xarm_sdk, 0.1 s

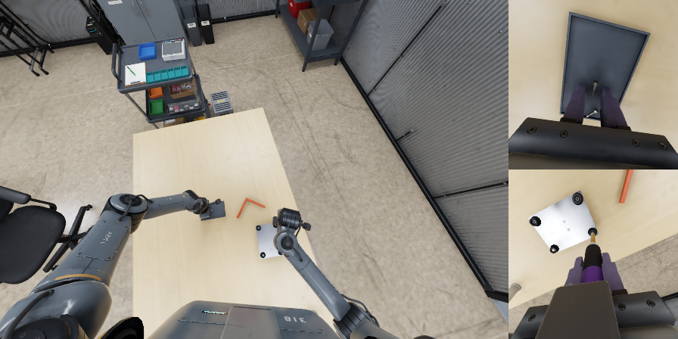R 278 -115 222, 0 0 -100, 100 -1 0, 29. L 333 285 15, 0 0 -100, -96 -27 0, 26. Base. Camera 216 4 1055, 36 2 -93, 7 -100 0
right.set_servo_cartesian([278.1, -115.4, 222.5, 179.9, -0.2, 89.6])
right.set_gripper_position(266)
left.set_servo_cartesian([333.1, 285.2, 15.1, -179.9, -0.1, -74.3])
left.set_gripper_position(237)
base.move(0.0, 0.0, 0.0)

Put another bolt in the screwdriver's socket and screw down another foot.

right.set_servo_cartesian([278.0, -115.5, 223.6, 179.9, -0.2, 89.6])
right.set_gripper_position(0)
left.set_servo_cartesian([333.0, 285.2, 14.9, -179.8, -0.1, -74.2])
left.set_gripper_position(108)
base.move(-0.1, -0.1, 0.0)
